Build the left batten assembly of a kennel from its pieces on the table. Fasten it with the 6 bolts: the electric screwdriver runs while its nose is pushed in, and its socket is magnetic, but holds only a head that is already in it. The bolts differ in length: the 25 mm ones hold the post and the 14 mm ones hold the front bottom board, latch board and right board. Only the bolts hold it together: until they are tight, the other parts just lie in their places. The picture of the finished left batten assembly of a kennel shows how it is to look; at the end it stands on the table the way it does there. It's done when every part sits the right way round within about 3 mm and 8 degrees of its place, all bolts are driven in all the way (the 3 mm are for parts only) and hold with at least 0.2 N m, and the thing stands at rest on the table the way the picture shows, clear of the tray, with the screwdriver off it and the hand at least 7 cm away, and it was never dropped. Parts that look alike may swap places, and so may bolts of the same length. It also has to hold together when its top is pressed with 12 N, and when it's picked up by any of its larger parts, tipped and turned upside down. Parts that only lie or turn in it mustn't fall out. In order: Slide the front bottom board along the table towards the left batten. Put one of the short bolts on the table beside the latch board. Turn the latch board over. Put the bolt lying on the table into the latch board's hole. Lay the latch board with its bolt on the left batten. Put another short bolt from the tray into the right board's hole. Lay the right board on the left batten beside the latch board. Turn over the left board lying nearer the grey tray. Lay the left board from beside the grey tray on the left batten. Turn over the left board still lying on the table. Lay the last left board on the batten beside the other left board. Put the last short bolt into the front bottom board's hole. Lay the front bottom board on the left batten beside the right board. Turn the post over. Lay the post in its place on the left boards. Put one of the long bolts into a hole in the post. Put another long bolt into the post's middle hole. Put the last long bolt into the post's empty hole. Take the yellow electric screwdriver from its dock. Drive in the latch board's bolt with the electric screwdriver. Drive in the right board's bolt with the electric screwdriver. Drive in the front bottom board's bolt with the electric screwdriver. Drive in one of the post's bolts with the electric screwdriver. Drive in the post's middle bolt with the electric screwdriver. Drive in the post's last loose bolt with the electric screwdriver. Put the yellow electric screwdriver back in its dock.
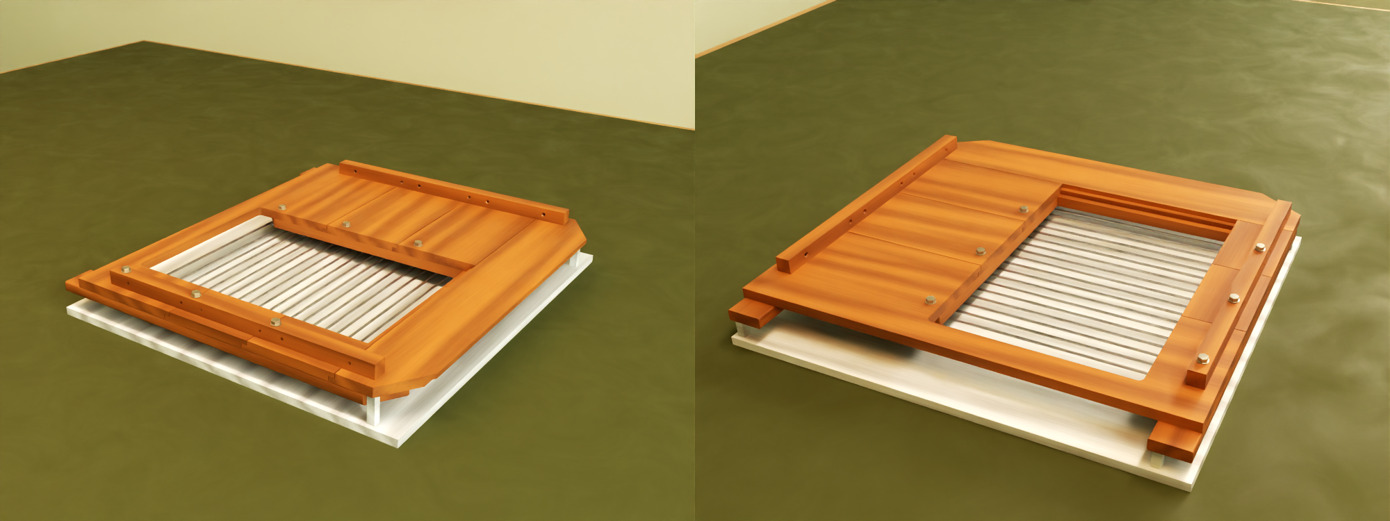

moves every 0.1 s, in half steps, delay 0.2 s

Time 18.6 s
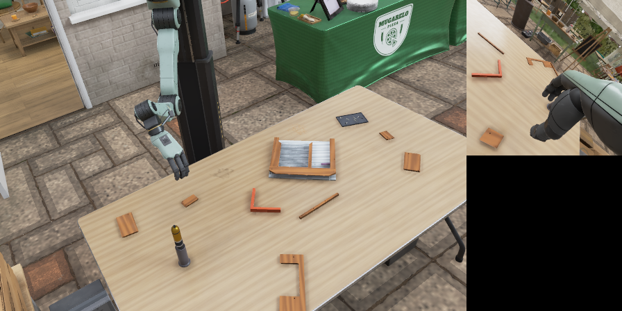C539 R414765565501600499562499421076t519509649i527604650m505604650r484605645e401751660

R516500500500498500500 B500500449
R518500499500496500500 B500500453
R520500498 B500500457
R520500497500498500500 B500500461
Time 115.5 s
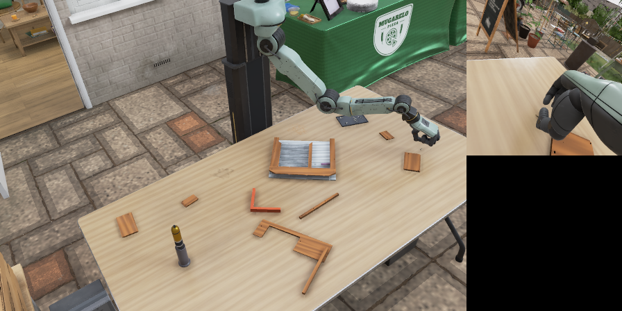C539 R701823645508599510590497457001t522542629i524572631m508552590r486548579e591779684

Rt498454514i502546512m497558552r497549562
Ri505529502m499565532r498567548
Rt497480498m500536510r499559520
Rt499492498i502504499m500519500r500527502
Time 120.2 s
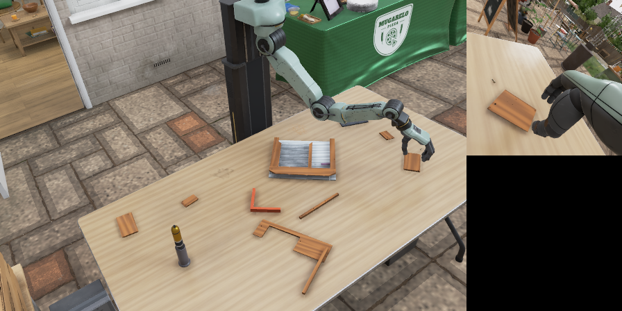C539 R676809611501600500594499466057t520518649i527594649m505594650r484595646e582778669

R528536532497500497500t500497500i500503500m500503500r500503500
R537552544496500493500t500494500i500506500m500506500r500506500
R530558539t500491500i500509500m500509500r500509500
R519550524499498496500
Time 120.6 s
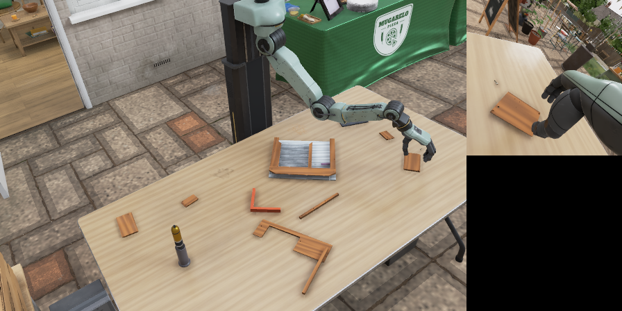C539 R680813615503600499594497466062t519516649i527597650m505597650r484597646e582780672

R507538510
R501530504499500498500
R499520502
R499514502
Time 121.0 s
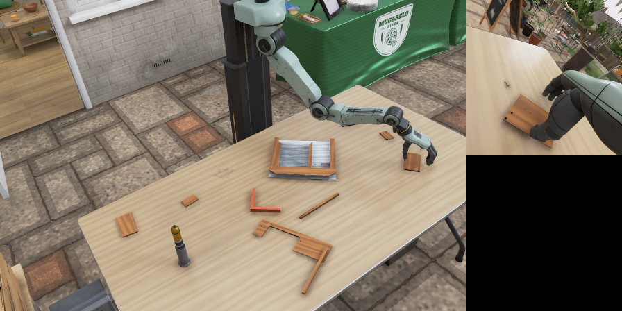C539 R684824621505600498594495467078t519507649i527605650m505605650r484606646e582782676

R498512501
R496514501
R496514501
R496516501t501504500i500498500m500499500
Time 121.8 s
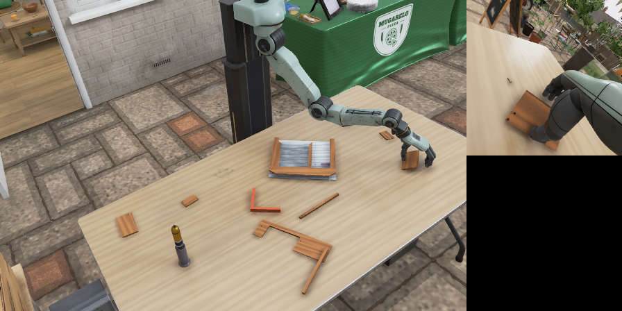C539 R683827622505600498594495467079t519506648i527604650m505605650r484606646e581783676

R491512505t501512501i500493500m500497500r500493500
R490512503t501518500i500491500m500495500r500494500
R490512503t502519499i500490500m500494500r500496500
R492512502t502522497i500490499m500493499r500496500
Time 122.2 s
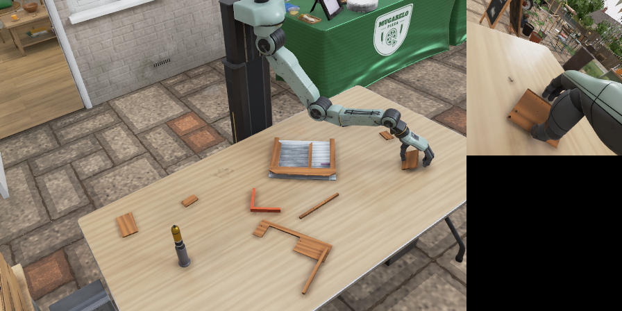C539 R682827622505600498594494467071t519511648i527600650m505603650r484600646e580785677

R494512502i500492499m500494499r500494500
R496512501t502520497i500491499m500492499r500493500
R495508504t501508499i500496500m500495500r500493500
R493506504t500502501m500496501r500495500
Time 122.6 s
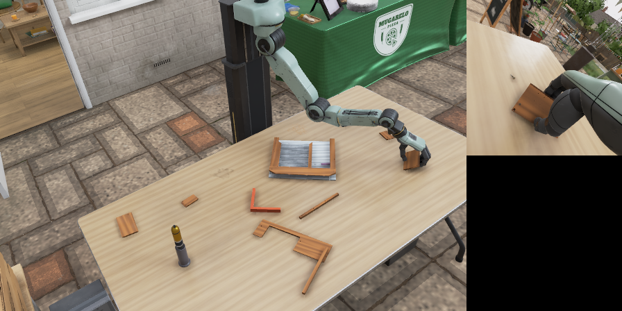C539 R680827623505600498594495467047t519526647i527588649m505595649r484595646e578786678

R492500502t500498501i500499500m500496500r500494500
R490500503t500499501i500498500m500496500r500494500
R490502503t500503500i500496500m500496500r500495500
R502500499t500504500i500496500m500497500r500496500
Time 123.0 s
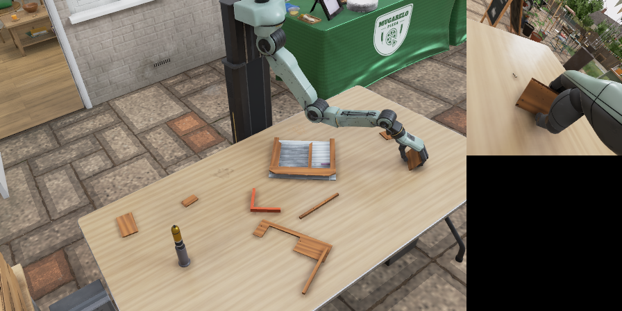C539 R679829623506600498594494467030t520536646i527583649m505589649r484587646e576788679

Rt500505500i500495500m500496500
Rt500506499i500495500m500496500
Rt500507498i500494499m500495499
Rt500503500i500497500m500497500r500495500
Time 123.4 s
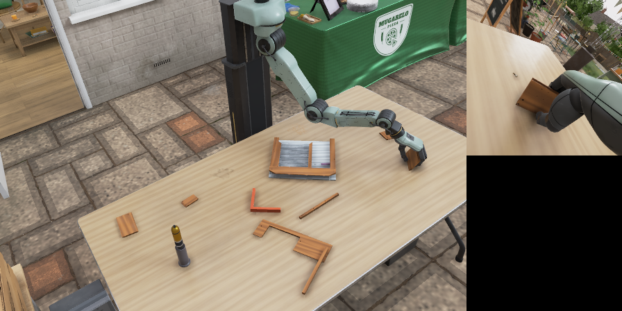C539 R678828624506600498594494467021t520540647i527578649m505583649r484580646e576788679

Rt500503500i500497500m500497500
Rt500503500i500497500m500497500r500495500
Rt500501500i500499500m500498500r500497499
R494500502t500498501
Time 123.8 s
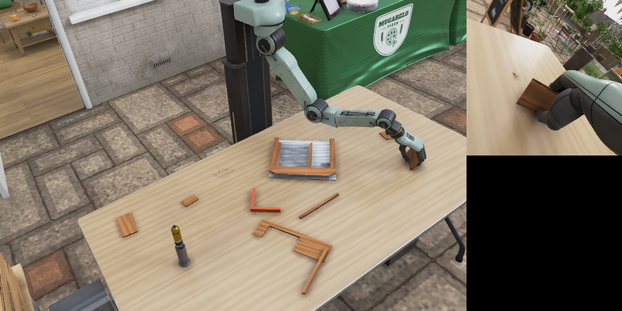C539 R678828624506600498594494467013t520544646i527573648m505579649r484577646e576788679

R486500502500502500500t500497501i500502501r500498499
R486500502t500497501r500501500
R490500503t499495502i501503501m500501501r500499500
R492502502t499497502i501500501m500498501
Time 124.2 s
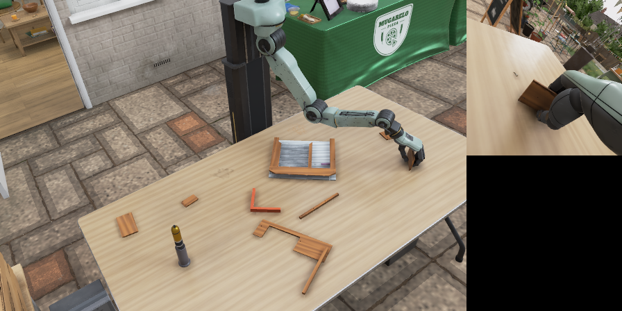C539 R677829624506600498594494467011t520544647i527572649m505576649r484574645e575789680

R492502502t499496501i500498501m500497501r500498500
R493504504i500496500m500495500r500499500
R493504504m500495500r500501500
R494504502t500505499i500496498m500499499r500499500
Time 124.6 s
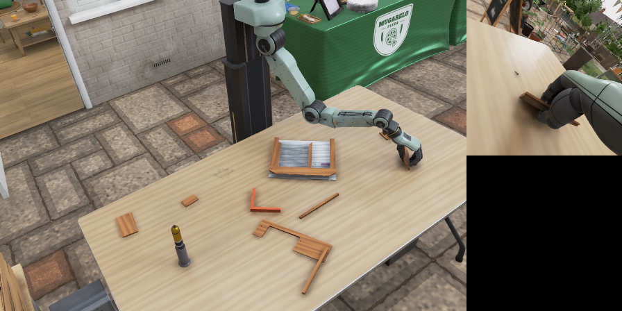C539 R675828624506600498594494466013t520541648i527573650m505575650r484573645e573790680

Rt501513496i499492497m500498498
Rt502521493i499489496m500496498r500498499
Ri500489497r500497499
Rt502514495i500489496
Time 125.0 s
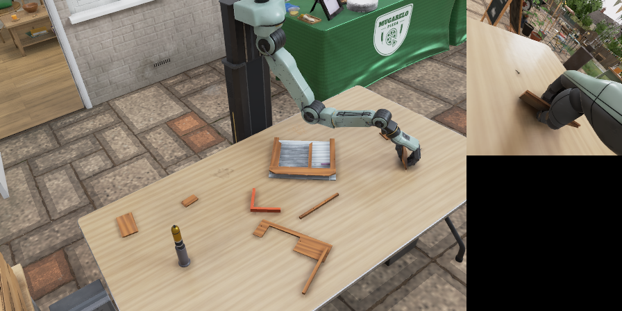C539 R674828625506600498594494466009t520542648i527569649m505572649r484573645e572791681

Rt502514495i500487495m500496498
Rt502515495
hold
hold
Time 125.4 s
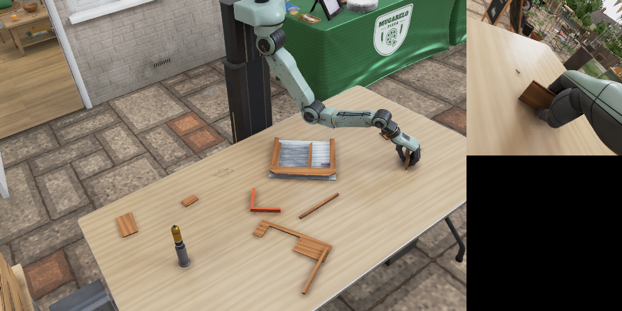C539 R674829625506600498594494466002t520548646i527568649m505570649r484572645e573791681

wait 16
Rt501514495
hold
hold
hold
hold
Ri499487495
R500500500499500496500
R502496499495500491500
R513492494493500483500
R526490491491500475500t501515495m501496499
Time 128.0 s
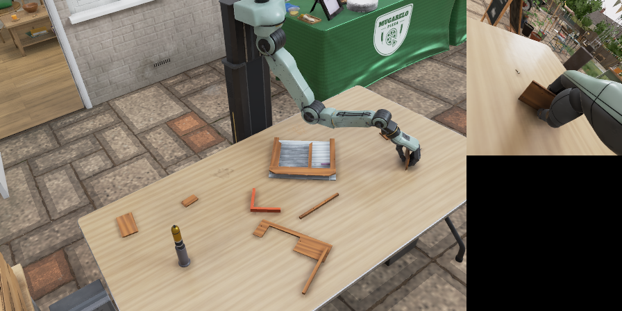C539 R674829625506600498594493466002t520547647i528567649m505570648r484571645e572791681

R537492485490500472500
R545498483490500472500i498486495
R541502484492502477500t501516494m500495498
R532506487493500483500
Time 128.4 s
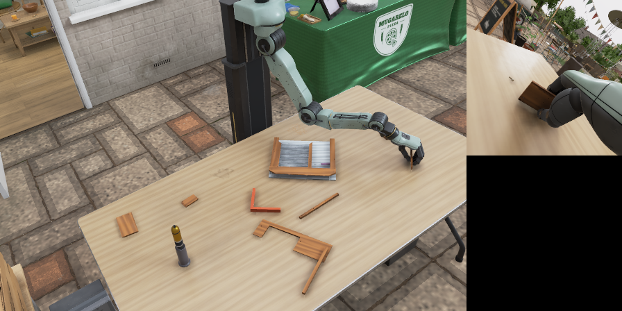C539 R680827623523597491591475468002t520547647i528567649m506569649r484571645e569793683

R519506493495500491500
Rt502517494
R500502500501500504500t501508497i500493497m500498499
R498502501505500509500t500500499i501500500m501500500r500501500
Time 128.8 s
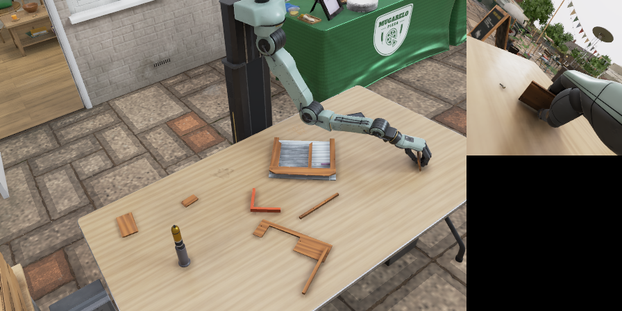C539 R687828620535593487587463469002t519547647i526567650m505569649r484570645e570792682

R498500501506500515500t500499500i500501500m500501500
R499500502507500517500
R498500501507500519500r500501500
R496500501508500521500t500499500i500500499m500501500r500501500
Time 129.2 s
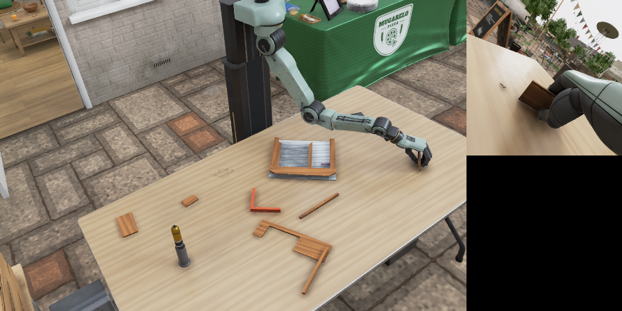C539 R687828620529595489590469468004t519546647i527569650m506570649r484571645e573791681

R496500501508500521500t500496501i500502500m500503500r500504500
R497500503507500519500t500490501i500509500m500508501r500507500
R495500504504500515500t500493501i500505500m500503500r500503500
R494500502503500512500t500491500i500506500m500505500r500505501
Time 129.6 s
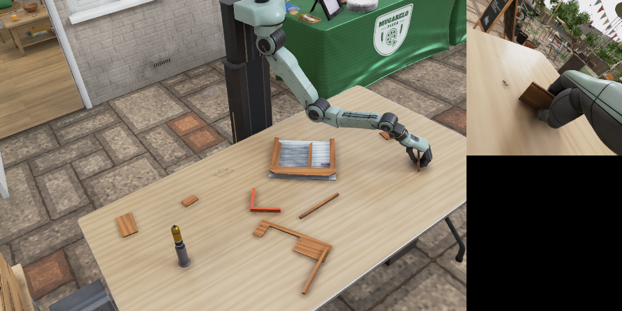C539 R686828620514599495593485466007t519545647i526570649m505572649r484573645e578786678

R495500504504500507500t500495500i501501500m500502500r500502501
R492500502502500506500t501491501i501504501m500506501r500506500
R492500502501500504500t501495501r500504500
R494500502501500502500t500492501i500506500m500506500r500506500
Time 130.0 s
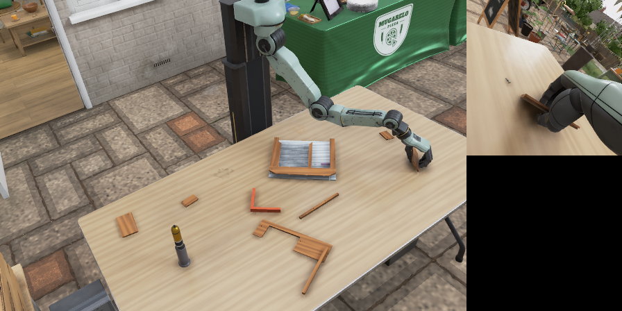C539 R685828621505600498594494466023t519535648i526577650m505578649r484579645e581783676

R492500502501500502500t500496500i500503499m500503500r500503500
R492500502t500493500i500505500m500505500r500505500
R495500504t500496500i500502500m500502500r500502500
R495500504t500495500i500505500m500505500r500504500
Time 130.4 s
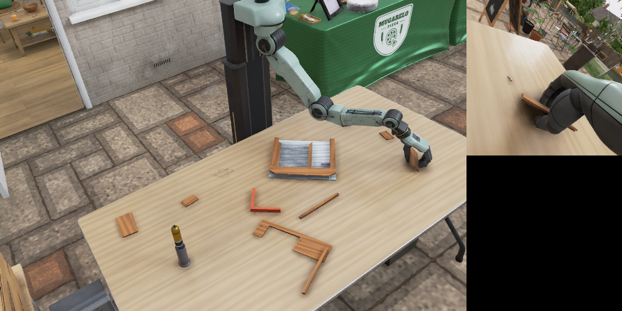C539 R683828621503600499594497466036t519528649i527582650m505584650r484585645e581783676

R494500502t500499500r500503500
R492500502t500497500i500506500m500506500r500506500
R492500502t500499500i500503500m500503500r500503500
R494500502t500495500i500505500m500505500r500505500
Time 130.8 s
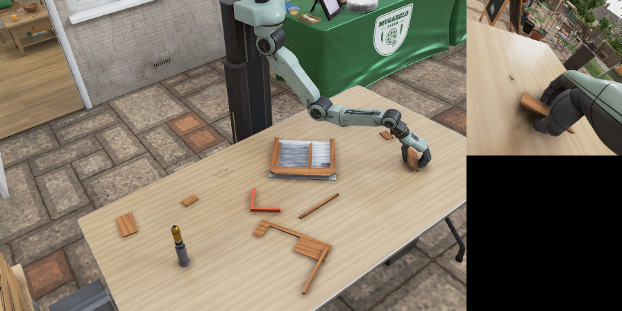C539 R681828622503600499594497466046t519523649i527587650m505589650r484589645e580784677

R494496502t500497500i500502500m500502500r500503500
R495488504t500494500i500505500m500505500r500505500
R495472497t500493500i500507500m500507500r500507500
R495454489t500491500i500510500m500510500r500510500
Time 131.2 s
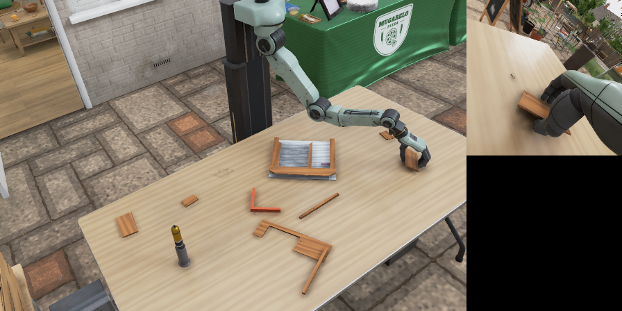C539 R680828622503600499594497466054t519520649i527592650m505594650r484595645e579785678

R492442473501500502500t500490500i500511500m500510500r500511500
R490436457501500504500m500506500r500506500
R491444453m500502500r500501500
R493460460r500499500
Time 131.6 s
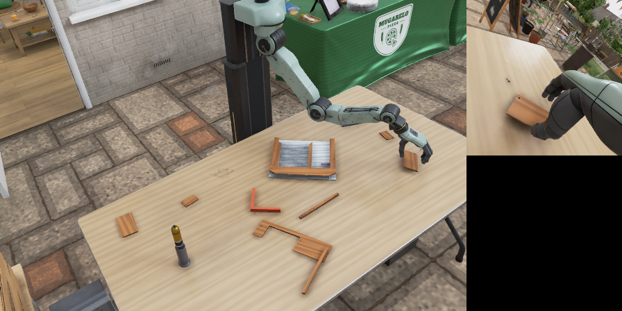C539 R679819620503600499594497466075t519510649i527603650m505604650r484606645e580784675

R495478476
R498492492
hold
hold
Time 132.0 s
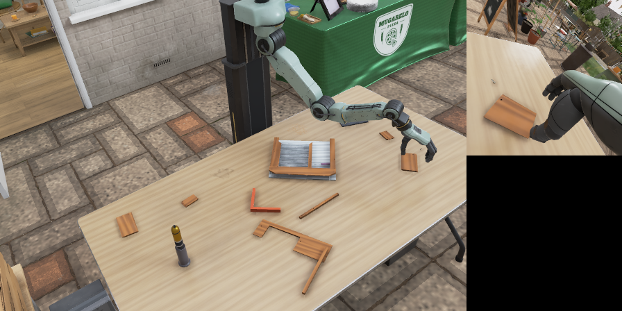C539 R677810611501600499594498466081t519506649i527607650m505607650r484607645e582778669

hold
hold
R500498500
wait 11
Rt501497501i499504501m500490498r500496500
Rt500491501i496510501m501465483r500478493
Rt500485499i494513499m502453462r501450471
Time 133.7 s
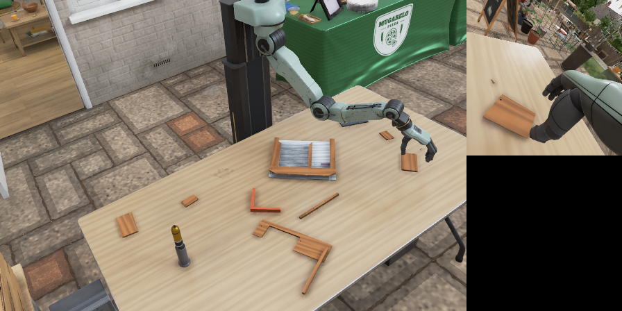C539 R677809611501600499594498466081t519506649i527607650m505607650r484607645e582778669

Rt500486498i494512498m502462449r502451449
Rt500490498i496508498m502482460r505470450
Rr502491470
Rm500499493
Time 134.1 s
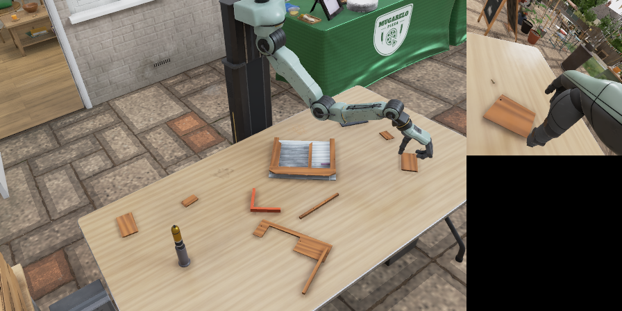C539 R677809611501600499594498466078t519492648i521621650m507557611r485557615e582778669

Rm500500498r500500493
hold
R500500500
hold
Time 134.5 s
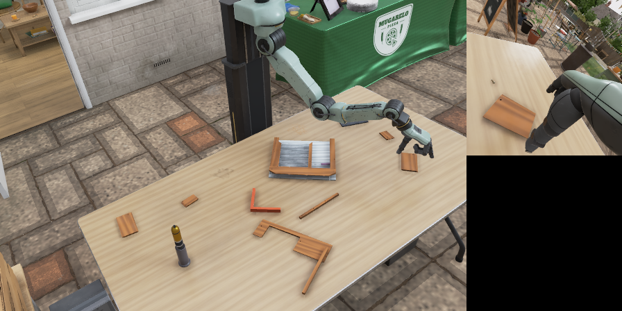C539 R677809611501600499594498466083t519486647i519625648m508553590r487548584e582778669

hold
R503500503502500499500t500504501i500497501
R510502512504500499500t500507501i500493501
R519506522508500498500t500509501i500490501
R528512534510500497500t500510500i500490500
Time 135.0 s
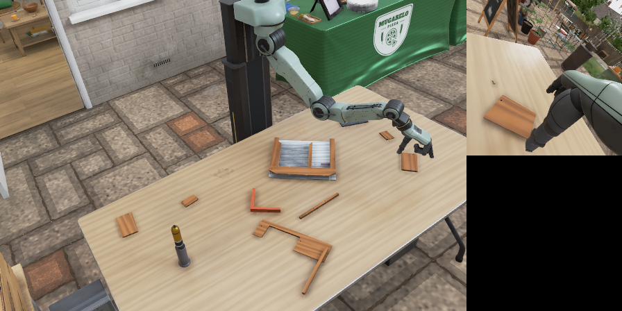C539 R678809612502600500594498466079t519489648i519623649m508553590r487549580e582778669

R538520546513500494500t500510500i500491500
R545528556516500491500t500511500i500491500
R547536557516500491500t500510500i500490498
R550540559517500493500t500510496i500489492
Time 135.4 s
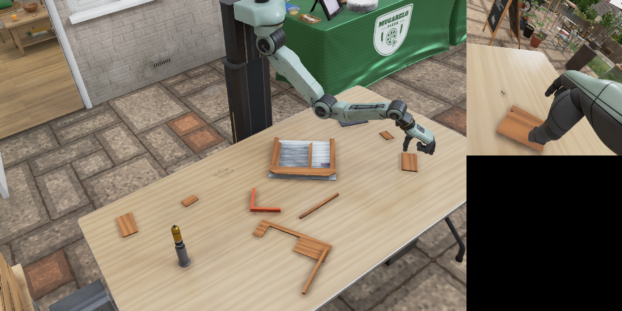C539 R683812619504600507594499466062t519501649i519610650m508553590r487549580e584777671

R546544552517502493500t501510489i501490487
R537546544512502492500t502510484i502491484
R526542532509500493500i502492489
R517536522507500496500t501506491i502491495
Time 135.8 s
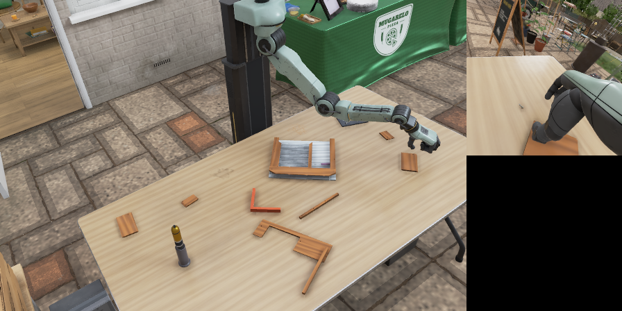C539 R695822633509597521594499465037t520517641i520594639m508553590r487549580e588776674

R510526512t501508495i502490499
R504518505t500510497i501490500
R500510500499500498500t500509499i501490500
Ri500494500
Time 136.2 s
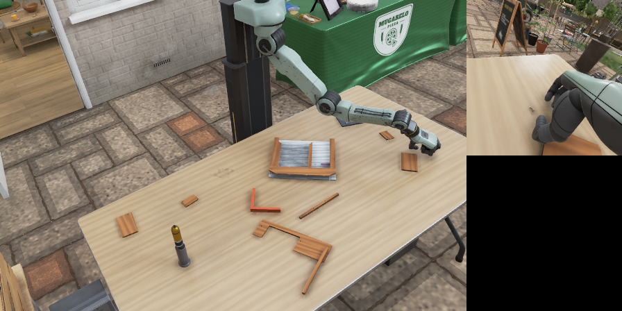C539 R698829638511596525594498465022t522526629i523581631m508553590r487549580e589776675

Rt501506500i501495500
R500500500t500507500
Rt500498500i500497499r500500499
Rt500502498i501493497m500500497r500500497
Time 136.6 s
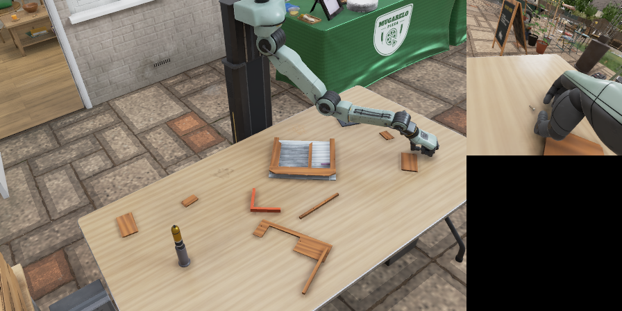C539 R698830638512596525594497465008t522535629i524573631m508553590r487549580e589776675

Rt501508495i502488494m500499496r500500496
Rt502514494i503486493m500500496r500500496
Ri501493496m500500496r500500497
Rt499497504i498511505m500500503r500500504
